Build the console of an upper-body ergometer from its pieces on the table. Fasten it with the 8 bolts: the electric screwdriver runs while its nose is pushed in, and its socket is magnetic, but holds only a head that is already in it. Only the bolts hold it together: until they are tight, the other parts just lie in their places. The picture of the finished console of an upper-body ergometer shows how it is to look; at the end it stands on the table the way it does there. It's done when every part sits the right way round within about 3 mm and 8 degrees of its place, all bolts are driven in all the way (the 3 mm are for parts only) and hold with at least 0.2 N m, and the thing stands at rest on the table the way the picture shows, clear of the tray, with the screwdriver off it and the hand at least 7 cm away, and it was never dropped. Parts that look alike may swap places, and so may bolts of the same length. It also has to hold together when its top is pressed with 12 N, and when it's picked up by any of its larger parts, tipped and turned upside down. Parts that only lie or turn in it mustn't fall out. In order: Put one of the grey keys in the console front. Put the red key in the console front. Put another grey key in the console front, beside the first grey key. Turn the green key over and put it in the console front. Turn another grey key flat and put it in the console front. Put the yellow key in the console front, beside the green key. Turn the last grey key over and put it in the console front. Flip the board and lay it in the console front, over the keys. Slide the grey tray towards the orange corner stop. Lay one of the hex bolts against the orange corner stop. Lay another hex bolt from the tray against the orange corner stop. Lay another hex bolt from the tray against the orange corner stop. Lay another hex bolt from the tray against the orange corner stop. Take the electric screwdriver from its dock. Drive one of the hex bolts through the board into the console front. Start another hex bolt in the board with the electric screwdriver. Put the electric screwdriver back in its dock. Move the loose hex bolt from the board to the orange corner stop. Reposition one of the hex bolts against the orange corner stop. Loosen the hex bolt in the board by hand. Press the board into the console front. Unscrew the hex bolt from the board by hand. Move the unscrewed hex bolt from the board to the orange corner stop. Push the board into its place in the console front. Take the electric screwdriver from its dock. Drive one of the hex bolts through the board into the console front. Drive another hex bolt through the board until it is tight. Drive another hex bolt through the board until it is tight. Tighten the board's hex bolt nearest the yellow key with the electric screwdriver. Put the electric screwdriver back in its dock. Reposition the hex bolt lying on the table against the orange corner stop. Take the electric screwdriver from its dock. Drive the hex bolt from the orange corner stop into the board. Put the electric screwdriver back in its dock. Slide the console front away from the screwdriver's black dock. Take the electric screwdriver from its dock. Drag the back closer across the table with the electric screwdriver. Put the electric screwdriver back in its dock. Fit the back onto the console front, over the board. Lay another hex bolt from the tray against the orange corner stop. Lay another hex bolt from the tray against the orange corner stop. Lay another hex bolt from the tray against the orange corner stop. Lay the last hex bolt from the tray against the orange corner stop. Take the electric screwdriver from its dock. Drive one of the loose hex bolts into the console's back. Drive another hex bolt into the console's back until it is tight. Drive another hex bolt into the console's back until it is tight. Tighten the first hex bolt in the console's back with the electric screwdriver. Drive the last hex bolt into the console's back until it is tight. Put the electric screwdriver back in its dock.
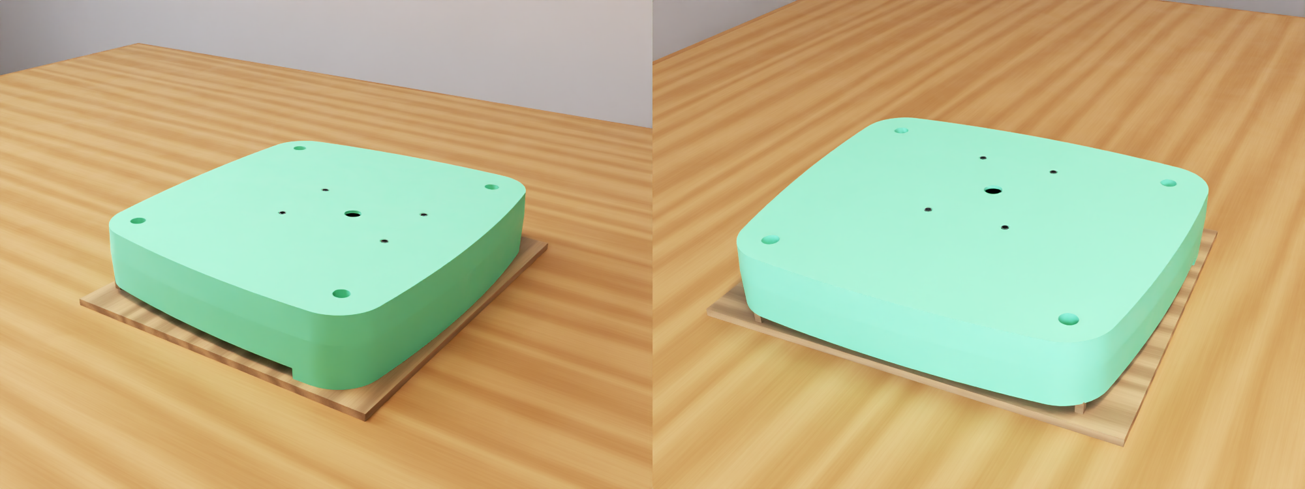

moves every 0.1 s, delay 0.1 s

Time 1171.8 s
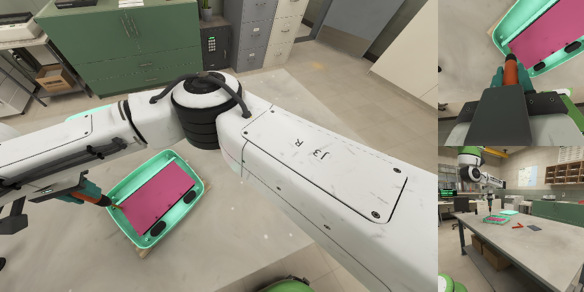C555 R413601279501600499594500534030e498536294 E480556

R501503501
hold
hold
R500502500
hold
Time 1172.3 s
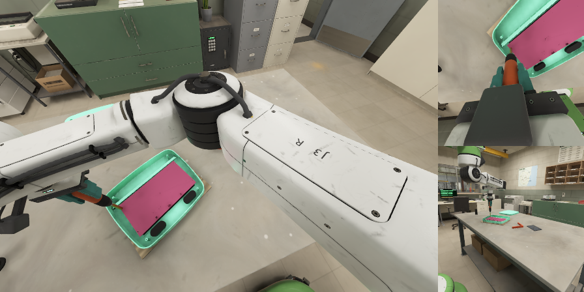C555 R414601279500600499594500534030e498537294 E480556

hold
R500500500
R500498500
R500498500
hold
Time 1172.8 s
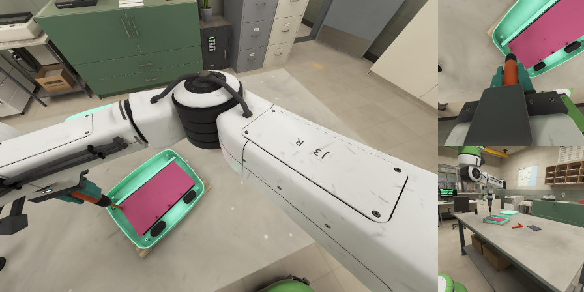C555 R414600279501600499594500534030e498536294 E480556

hold
hold
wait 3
R500498501
R500496501
R500494500
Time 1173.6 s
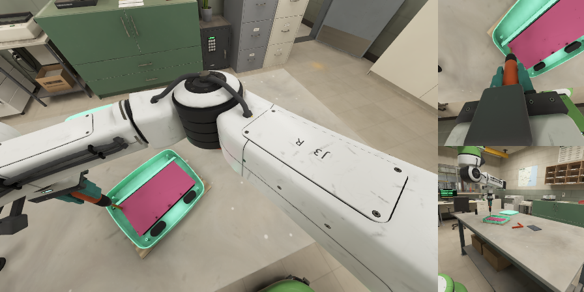C555 R414600279500600499594500534030e498536294 E480556

R500492500
R501493500
R501492500
R500490501
R499488503
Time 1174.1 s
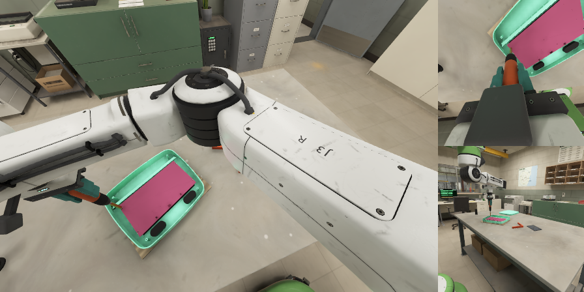C555 R414597279500600500594500534030e498535294 E480556

R498487504
R499490503
hold
hold
R500499500
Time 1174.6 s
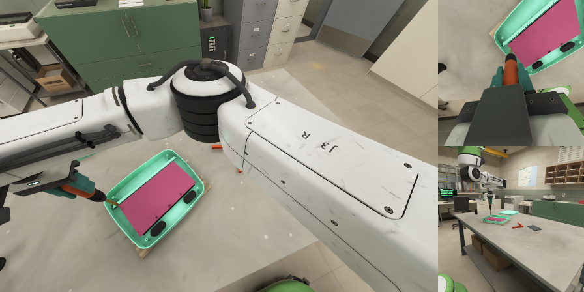C555 R413593281500600500594500534030e498533294 E480556

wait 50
R503494504499501500500
R508488509498503499500e508492507
R518489520497506499500
R528496528495508498500
R534501534494510497500e532503521
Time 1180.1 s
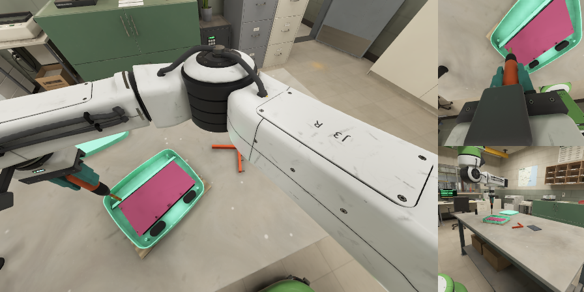C555 R418590286501600496596500528030e502531297 E480556

R535503535493511497500
R536502534493511498500
R537501534493511498500e535504516
R538501531493511498500
R539501531493511498500
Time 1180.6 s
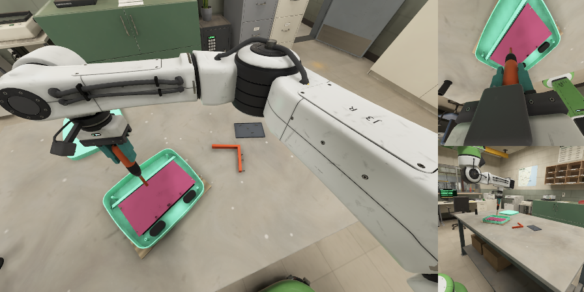C555 R437590304503599483600498509030e519533307 E480556

R541502529493511499500e538506512
R541500526492512499500
R542500524492512499500
R543502522492512500500e541507507
R544503520492513500500
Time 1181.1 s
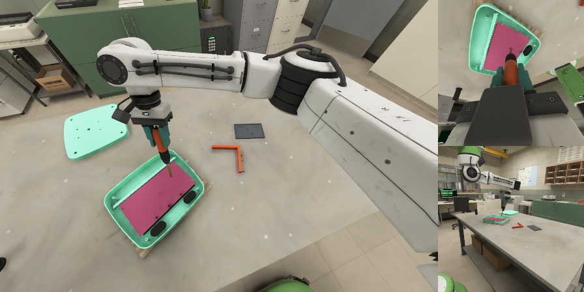C555 R461594319499595468599497487030e544539314 E480556

R545503519492513500500
R545503517492513501500e544509500
R546502516491513502500
R546502515491514502500
R546504514491514502500e543510492
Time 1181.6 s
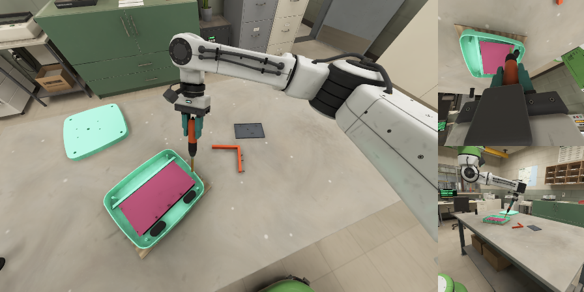C555 R484595328487589456593495463030e567543313 E480556

R547506511492514502500
R547506510492514503500
R547507506491515504500
R547506504491516505500e545514480
R547506501491516505500
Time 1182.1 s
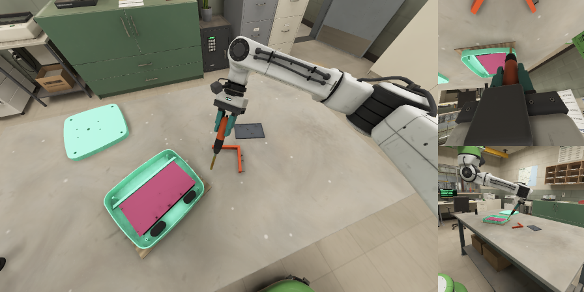C555 R509599332469580449580493441030e591551304 E480556

R547506499491516505500
R546507497492516506500
R546507496492517507500
R545508493492518508500e538518461
R545510491492518508500
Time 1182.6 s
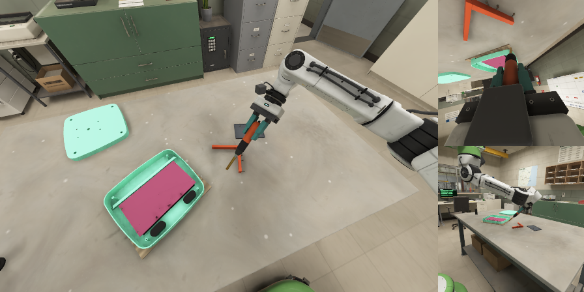C555 R533603331444567451559491420030e612561287 E480556

R543511490492518508500
R542511489493518509500
R540509488494518509500
R538508487494518510500
R535510487495518510500e514519452
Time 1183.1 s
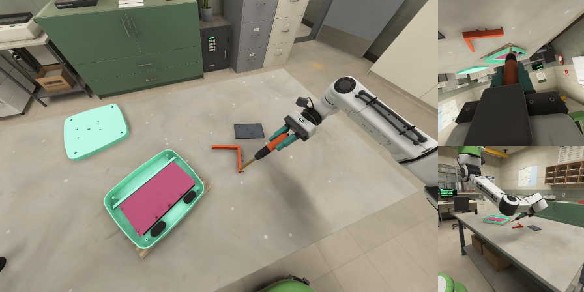C555 R553608326423553465535489407030e624570267 E480556

R534513487495518510500
R534518487496518510500
R532523487497517510500
R529526488498516509500
R526528490498515509500
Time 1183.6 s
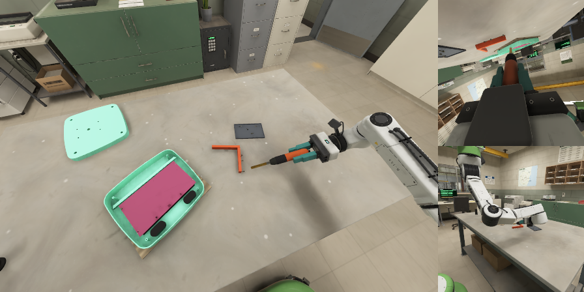C555 R570618319407536490505486401030e627581242 E480556

R517527493498510507500
R506524496499505504500
R497520498499502501500
R495516499
R496510500
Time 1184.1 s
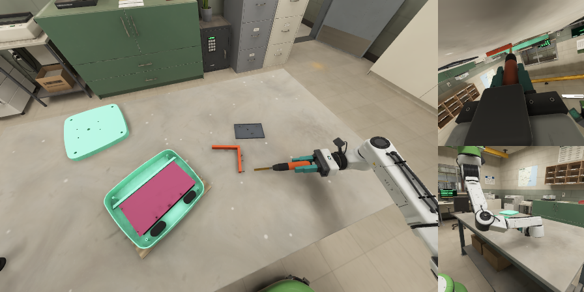C555 R575632316404529502493483402030e621590233 E480556

R498504500
hold
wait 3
R500498500501500501500
hold
hold
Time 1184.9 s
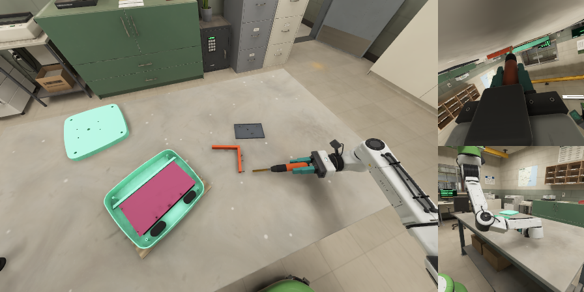C555 R575633316404529502493484402030e620590234 E480556

hold
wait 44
R497500500e502499500
R492501500
R489501500
R488500500
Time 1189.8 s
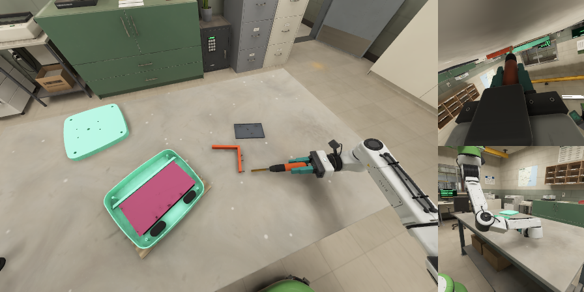C555 R572633316404529502493484401030e621590234 E480556

R489500500499501501500
R490500501
R493500501
hold
hold
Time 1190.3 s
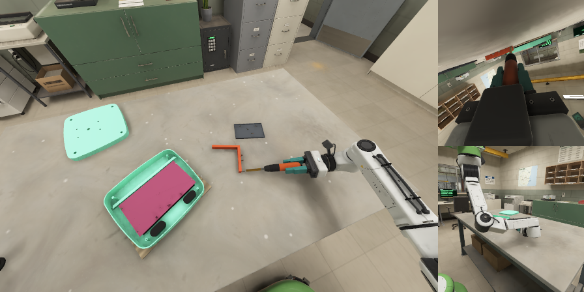C555 R568633317404528503492483402030e619592233 E480556

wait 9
R500501499
hold
R500502499
hold
R500502500
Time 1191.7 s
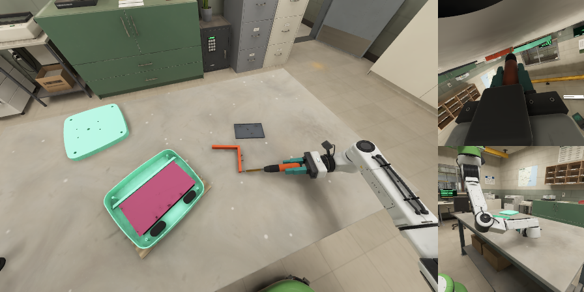C555 R568634316404528503492483402030e619592233 E480556

hold
R500499500
hold
hold
hold
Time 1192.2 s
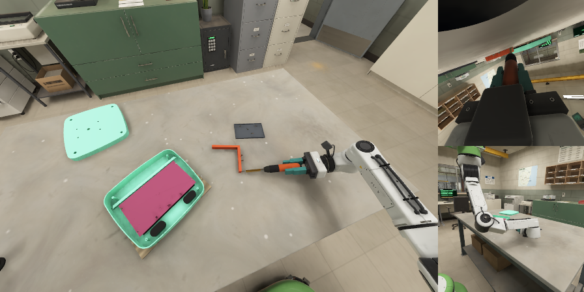C555 R568635316404528502493483402030e619592233 E480556

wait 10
R499500500
R498500500
R497500500
R497500500
R497500500
hold
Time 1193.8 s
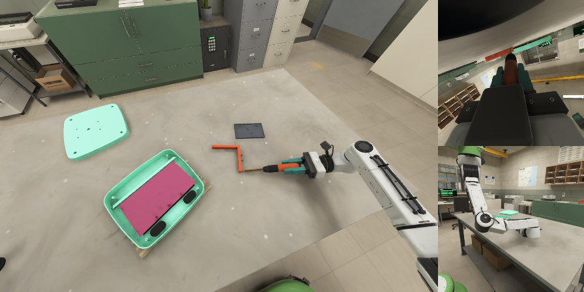C555 R567635317404528503493483402030e618593233 E480556

hold
R499500500500500499500
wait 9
R500500499
hold
R500500498
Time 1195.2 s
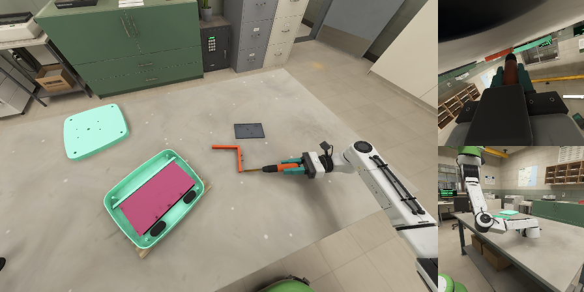C555 R566635316404528503492483402030e618593233 E480556

hold
hold
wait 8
R499500500
R498499500
R497499500
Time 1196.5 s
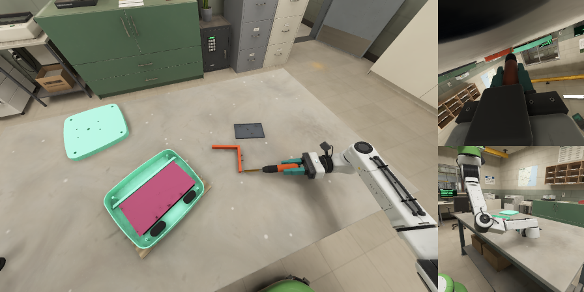C555 R566635316404528503492483402030e618593232 E480556

R496500500
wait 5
R500500500
R503499500
R507497500
R513496501
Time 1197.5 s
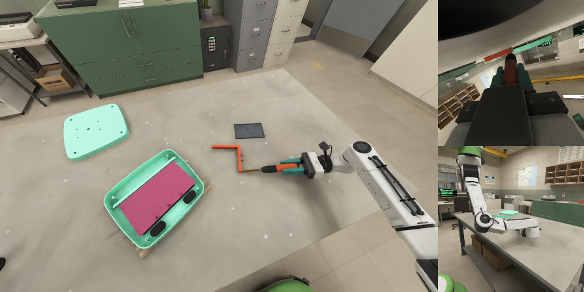C555 R566635316404528502493483402030e618593233 E480556

R516495501
R516495501
R513495501
R508497500
hold
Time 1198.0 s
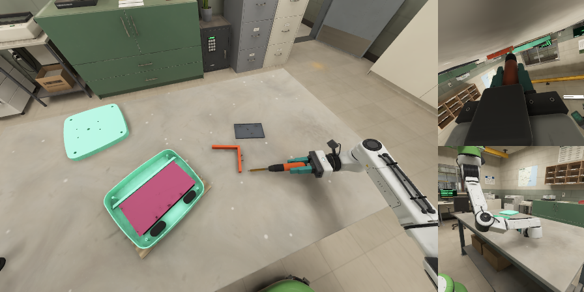C555 R573633317404529502492483402030e620590233 E480556

hold
hold
hold
hold
hold
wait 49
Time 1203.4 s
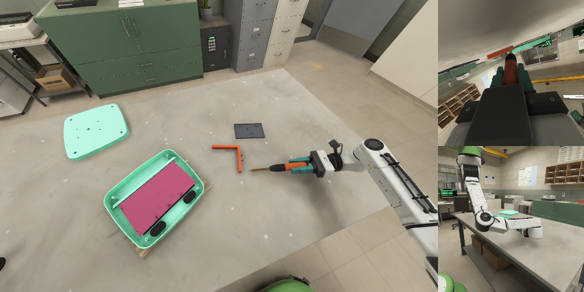C555 R573633317404529502492483402030e620590233 E480556

hold
hold
hold
hold
hold
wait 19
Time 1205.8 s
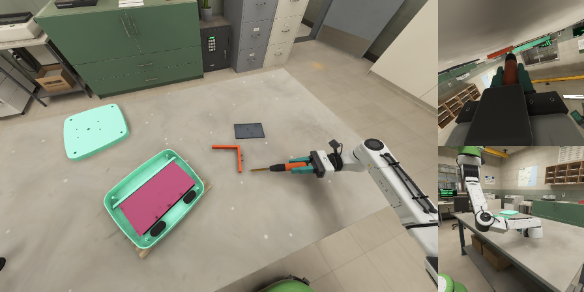C555 R573633317404529502492483402030e620590233 E480556

hold
hold
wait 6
R500492500
R500479500
R494468499503498498500
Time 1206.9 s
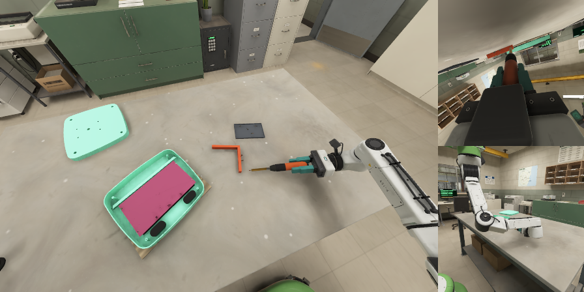C555 R573629317404529502492483402030e621590232 E480556

R483463498508495494500
R472461497511494491500e512488494
R468460496512493490500
R466461495513493490500
R465462496513492489500
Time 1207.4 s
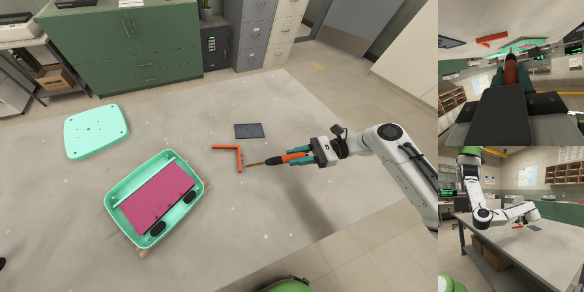C555 R562612315410543499501500400030e626585230 E480556

R464465496513491488500
R461471497514490487500
R458480497515488487500
R456487498515486486500
R455492497515485485500
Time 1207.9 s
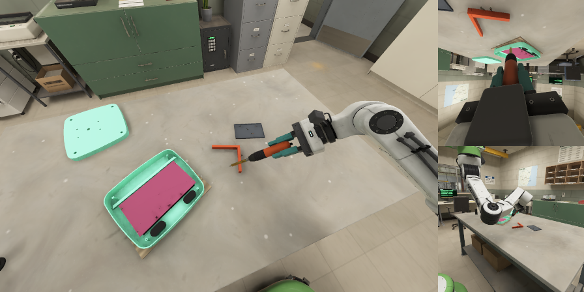C555 R542598314423564497522522405030e630578241 E480556

R455494497514485485500
R456494496513484485500
R456494496512484485500
R456492495511483485500
R456491493510482485500e463469565
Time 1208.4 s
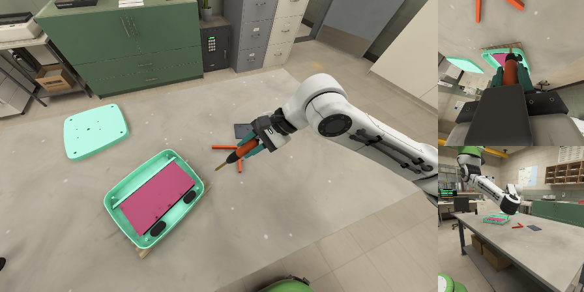C555 R516594312449586496559531425030e620566276 E480556

R456491493510482485500
R456492494509481485500
R456494494507481485500
R456498494506480485500e434466545
R457500495505480485500
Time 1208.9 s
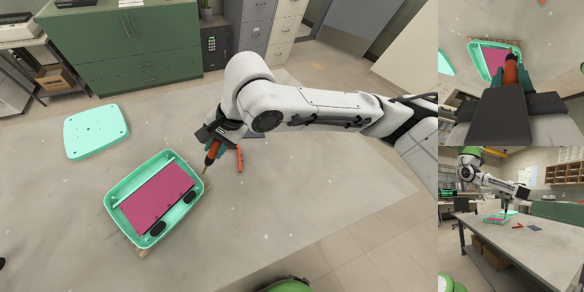C555 R493591308477597496587519455030e591549305 E480556

R458501495505480485500
R463501496504483487500
R471501497503487490500
R483500498502491494500
R493499499
